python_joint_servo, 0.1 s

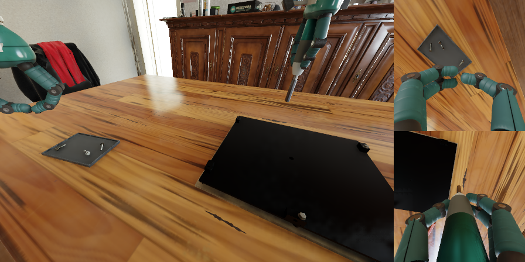R joints 83 59 -43 76 78 -105 49, 582 -309 952, 1 0 -100, 95 -30 1, 24, tips 0 -22 145, 12 19 146, -12 18 146. L joints 127 75 -128 104 -72 56 155, 479 308 872, -1 1 -100, -41 91 1, 4, tips 0 11 128, 12 -10 129, -12 -10 129. Torso joints 439. Base. Camera 193 -6 997, 84 -6 -54, -7 -100 0
right.servo_j([1.457, 1.038, -0.747, 1.330, 1.369, -1.834, 0.847])
right.gripper.move(0.024)
right.move_thumb(0.000, -0.022, 0.145)
right.move_index(0.012, 0.019, 0.146)
right.move_middle(-0.012, 0.018, 0.146)
left.servo_j([2.208, 1.303, -2.225, 1.820, -1.252, 0.978, 2.707])
left.gripper.move(0.004)
left.move_thumb(0.000, 0.011, 0.128)
left.move_index(0.012, -0.010, 0.129)
left.move_middle(-0.012, -0.010, 0.129)
torso.move(0.439)
base.move(0.000, 0.000, 0.000)

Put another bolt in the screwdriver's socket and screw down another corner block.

right.servo_j([1.460, 1.040, -0.745, 1.332, 1.370, -1.836, 0.848])
right.gripper.move(0.009)
right.move_thumb(0.000, 0.001, 0.135)
right.move_index(0.012, 0.000, 0.138)
right.move_middle(-0.012, 0.001, 0.140)
left.servo_j([2.093, 1.242, -2.222, 1.720, -1.251, 0.888, 2.770])
left.gripper.move(0.009)
left.move_thumb(0.000, 0.014, 0.129)
left.move_index(0.012, -0.012, 0.130)
left.move_middle(-0.012, -0.012, 0.130)
